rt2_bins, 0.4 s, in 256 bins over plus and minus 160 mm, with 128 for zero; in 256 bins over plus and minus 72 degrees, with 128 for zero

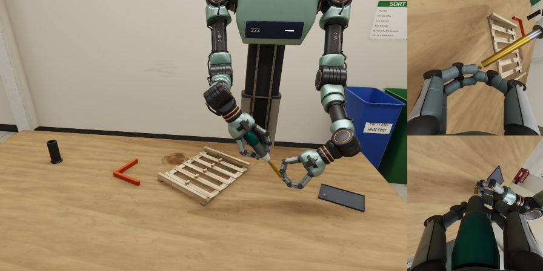R 535 -43 191, 2 63 -78, -47 69 55, 21, tips 0 -20 145, 12 19 146, -12 18 146. L 528 44 81, 4 -75 -66, -61 -54 58, 0, tips 0 5 128, 12 -4 130, -12 -4 130. Base. Camera 1306 -138 605, -90 -11 -43, -13 99 1

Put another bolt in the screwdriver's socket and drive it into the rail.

0 128 128 128 128 128 128 241 128 128 128 128 128 128 128 128 128 128 126 130 128 128 128 255 128 128 128 128 128 128 128 128 128 128 128 128
